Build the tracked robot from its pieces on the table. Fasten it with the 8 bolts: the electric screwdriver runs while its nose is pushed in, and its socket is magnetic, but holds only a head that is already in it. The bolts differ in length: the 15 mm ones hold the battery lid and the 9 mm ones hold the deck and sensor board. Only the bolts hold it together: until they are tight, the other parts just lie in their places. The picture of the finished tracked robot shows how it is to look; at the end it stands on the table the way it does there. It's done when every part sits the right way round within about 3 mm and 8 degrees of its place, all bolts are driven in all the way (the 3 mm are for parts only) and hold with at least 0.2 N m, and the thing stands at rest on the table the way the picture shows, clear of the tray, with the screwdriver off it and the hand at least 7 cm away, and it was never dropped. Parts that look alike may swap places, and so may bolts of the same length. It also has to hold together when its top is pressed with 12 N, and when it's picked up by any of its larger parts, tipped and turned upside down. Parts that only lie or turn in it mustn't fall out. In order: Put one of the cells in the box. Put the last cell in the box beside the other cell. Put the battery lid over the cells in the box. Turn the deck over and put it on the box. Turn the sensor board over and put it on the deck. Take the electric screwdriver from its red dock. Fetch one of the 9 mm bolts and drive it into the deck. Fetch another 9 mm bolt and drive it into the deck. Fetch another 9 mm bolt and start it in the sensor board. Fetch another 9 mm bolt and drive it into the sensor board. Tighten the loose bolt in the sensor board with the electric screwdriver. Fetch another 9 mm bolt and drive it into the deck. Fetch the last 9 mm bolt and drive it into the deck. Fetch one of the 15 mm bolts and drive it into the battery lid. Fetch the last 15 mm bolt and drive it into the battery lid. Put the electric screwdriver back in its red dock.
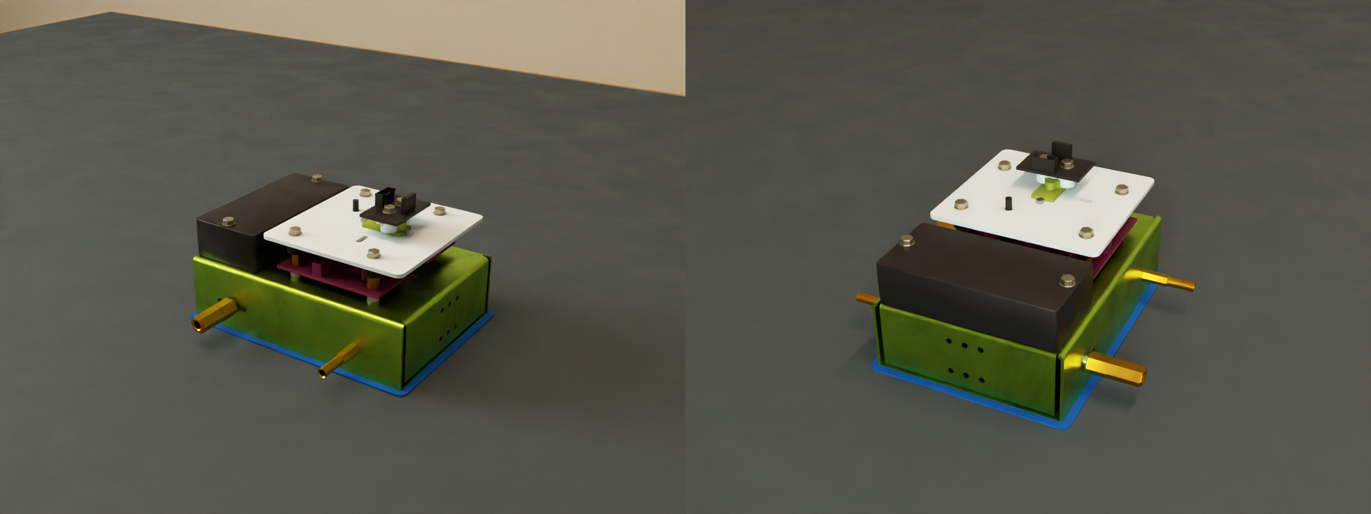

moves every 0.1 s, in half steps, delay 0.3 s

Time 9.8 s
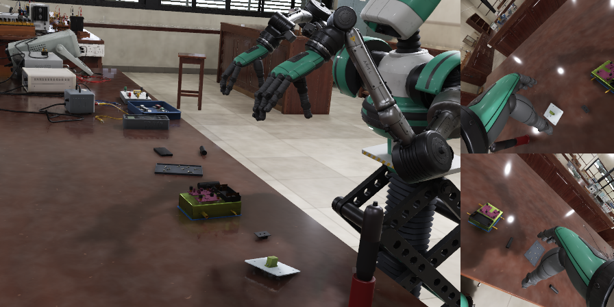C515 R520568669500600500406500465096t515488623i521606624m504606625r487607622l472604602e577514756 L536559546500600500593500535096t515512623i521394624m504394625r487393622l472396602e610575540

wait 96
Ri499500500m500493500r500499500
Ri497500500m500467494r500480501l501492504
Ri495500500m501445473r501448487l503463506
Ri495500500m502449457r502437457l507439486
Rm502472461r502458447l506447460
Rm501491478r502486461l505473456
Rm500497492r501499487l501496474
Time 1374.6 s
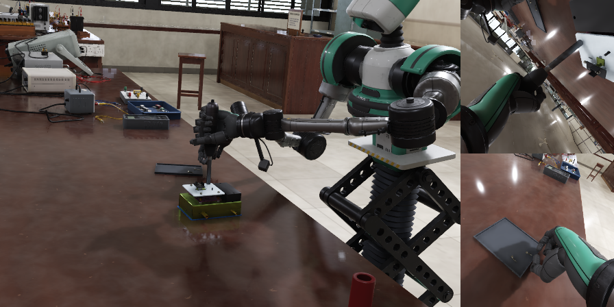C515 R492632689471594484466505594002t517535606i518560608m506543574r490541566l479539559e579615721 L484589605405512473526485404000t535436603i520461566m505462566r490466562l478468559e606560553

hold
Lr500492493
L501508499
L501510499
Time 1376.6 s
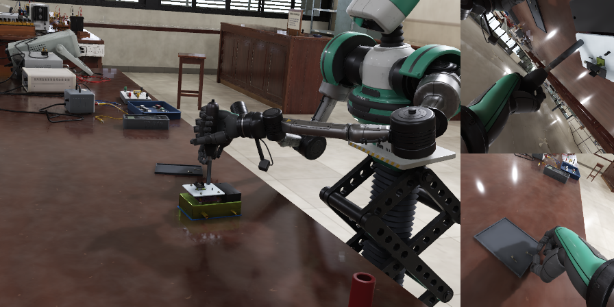C515 R492632689471594484466505594002t517535606i518560608m506543574r490541566l479539559e579615721 L484588605405512473526485404000t535436603i520461566m505462566r491466562l478468559e608565554

L504474499
hold
L500494500
Ll499491489
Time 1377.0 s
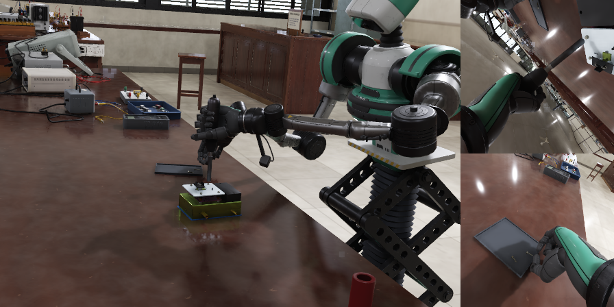C515 R492632689471594485466505594002t517535606i518560608m506543574r490541566l479539559e579615721 L485585605404511472526485405000t535436603i520461566m505462566r491466562l478468559e608564553

hold
Lr498492493
hold
hold
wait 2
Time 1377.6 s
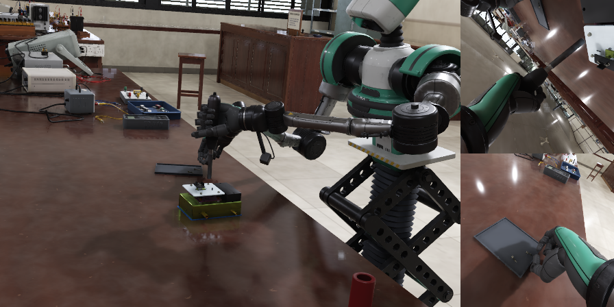C515 R492632689471594485466505594002t517535606i518560608m506543574r490541566l479539559e579615721 L485584605404511473526485405000t535436603i520461566m505462566r491466562l478468559e608563552

Lr499492493
L501498501
hold
hold
hold
Ll500491488
Lr500492493
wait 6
Lr499492492
L501490501
L501472501
L500460500
L500458500
L500470500i501494493
L500484500r498492493
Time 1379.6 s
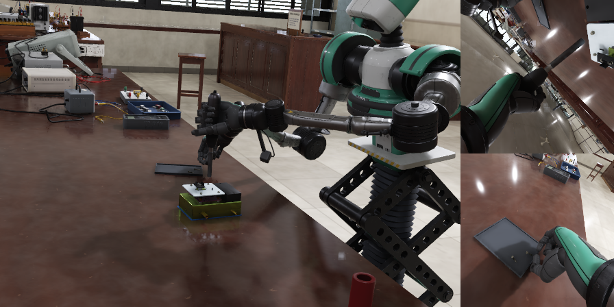C515 R492632689471594485466505594002t517535606i518560608m506543574r490541566l479539559e579615721 L485581605404511473526485405000t535436603i520461566m505462566r491466562l478468559e608561552

hold
hold
hold
Li500494492
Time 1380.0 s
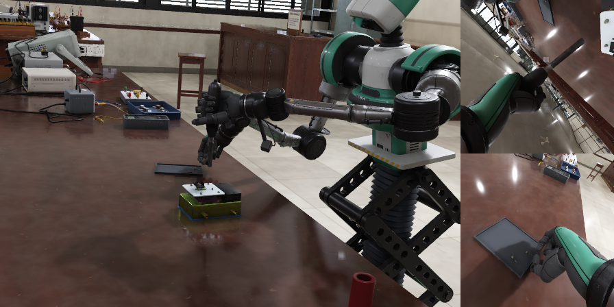C515 R492632689471594484466505594002t517535606i518560608m506543574r490541566l479539559e579615721 L484575605404511473526485405000t535436603i521461566m505462566r491466562l478468559e608556551

hold
hold
Lr499492493
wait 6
Lr500492493
hold
Ll501490488
hold
hold
Ll500491488
hold
Lm500493493r499492492
Ll499491488
hold
Lr498492493
hold
hold
hold
hold
Lm500492494
hold
hold
hold
hold
R499500499 Lr499492493
R494502497
R492504497
R490506498
R493504498
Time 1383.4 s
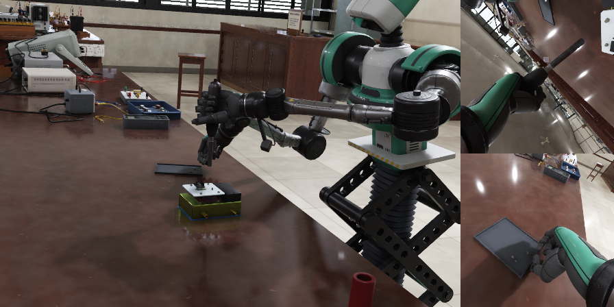C515 R492632689471594485466505594002t517535606i518560608m506543574r490541566l479539559e579615721 L484575605404511473526485405000t535436603i520461566m506462566r490466562l478468559e608556551

R493504498
R493506498
R494508500 Lm499492494r500492493
R496508498
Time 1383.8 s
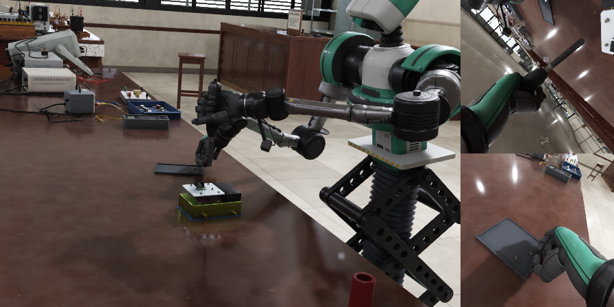C515 R490634689471594485466505594002t517535606i518560608m506543574r490541566l479539559e578615720 L484575605404511473526485405000t535436603i520461566m506462566r490466562l478468559e608556551

R497508500
R499508499
R500510500
R500512500
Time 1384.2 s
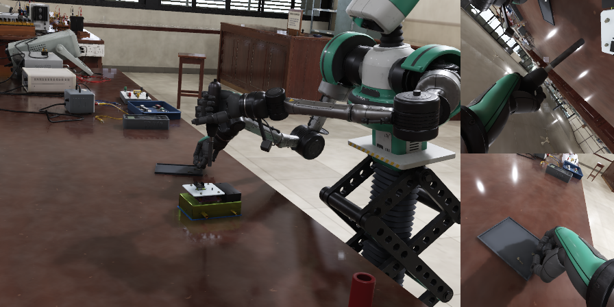C515 R488635688471594485466505594002t517535606i518560608m506543574r490541566l479539559e577614720 L484575605404511473526485405000t535436603i520461566m505462566r491466562l478468559e608556551

R501512501 Lr499492492
R501498501
hold
hold
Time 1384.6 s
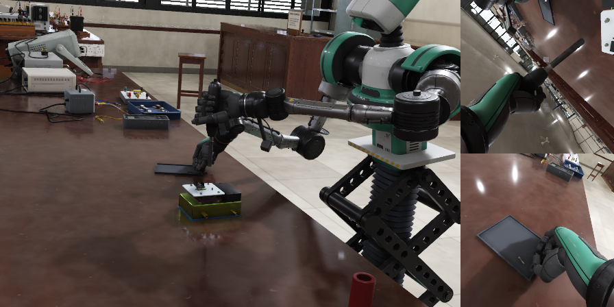C515 R488637688470594485466505594002t517535606i518559607m506543574r490541566l479539559e578615720 L484575605404511473526485405000t535436603i520461566m505462566r491466562l478468559e608556551

R501500499
Lm500492493r498492493
hold
hold
